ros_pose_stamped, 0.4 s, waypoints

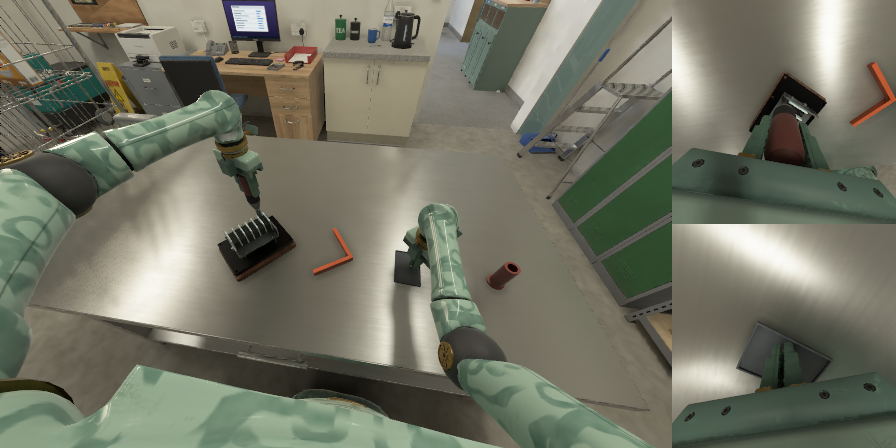R 524 -166 15, 0 1 -100, -77 -63 0, 4. L 567 336 206, 0 1 -100, -35 -94 -1, 37. Base. Head 10 50. Camera 135 13 625, 64 11 -76, 17 -98 0
right_pose: {position: {x: 0.5242, y: -0.1659, z: 0.0150}, orientation: {x: -0.904, y: 0.428, z: 0.000, w: 0.003}}
right_gripper: {position: 0.0041}
left_pose: {position: {x: 0.5673, y: 0.3364, z: 0.2060}, orientation: {x: -0.984, y: 0.177, z: 0.001, w: 0.004}}
left_gripper: {position: 0.0371}
base: {forward: 0.0000, left: 0.0000, turn_left: 0.000}
head: {pan: 0.174, tilt: 0.871}

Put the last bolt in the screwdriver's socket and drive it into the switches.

right_pose: {position: {x: 0.5243, y: -0.1651, z: 0.0259}, orientation: {x: -0.904, y: 0.427, z: 0.003, w: 0.003}}
right_gripper: {position: 0.0059}
left_pose: {position: {x: 0.5674, y: 0.3374, z: 0.2136}, orientation: {x: -0.985, y: 0.172, z: 0.002, w: 0.000}}
left_gripper: {position: 0.0270}
base: {forward: 0.0000, left: 0.0003, turn_left: 0.000}
